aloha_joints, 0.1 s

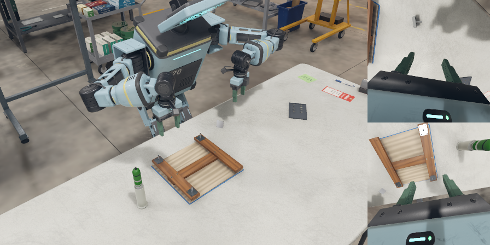R joints 118 62 -76 107 -84 105 -134, 470 -340 284, 1 0 -100, 0 -100 0, 69. L joints 111 45 -87 130 88 -93 -78, 370 161 178, 0 0 -100, -28 96 0, 70. Torso joints 419. Base. Camera 1375 -924 1122, -65 47 -60, 61 79 -4
[1.941, 0.777, -1.512, 2.278, 1.536, -1.615, -1.362, 0.64, 2.057, 1.080, -1.322, 1.866, -1.468, 1.836, -2.344, 0.62, 0.419, 0.000, 0.000, 0.000]

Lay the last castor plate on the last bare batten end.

[1.917, 0.702, -1.539, 2.295, 1.497, -1.596, -1.667, 0.64, 2.056, 1.079, -1.322, 1.863, -1.466, 1.837, -2.344, 0.65, 0.419, 0.000, 0.000, 0.000]
